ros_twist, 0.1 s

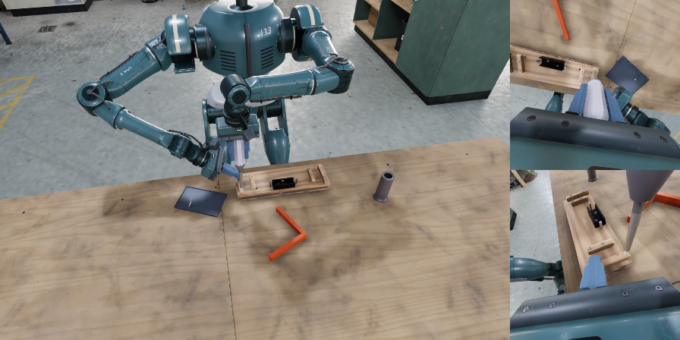R 382 -78 53, 16 80 -58, 98 -19 1, 0. L 442 -75 194, 1 -1 -100, 0 -100 1, 29. Base. Camera 1138 -128 819, -70 10 -70, 16 99 -2

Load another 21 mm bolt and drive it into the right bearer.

right_twist: {linear: {x: 0.000, y: 0.000, z: 0.000}, angular: {x: 0.00, y: 0.00, z: 0.00}}
right_gripper: {position: 0.000}
left_twist: {linear: {x: 0.000, y: 0.000, z: -0.010}, angular: {x: 0.00, y: 0.00, z: 0.00}}
left_gripper: {position: 0.000}
cmd_vel: {linear: {x: 0.000, y: 0.000}, angular: {z: 0.00}}
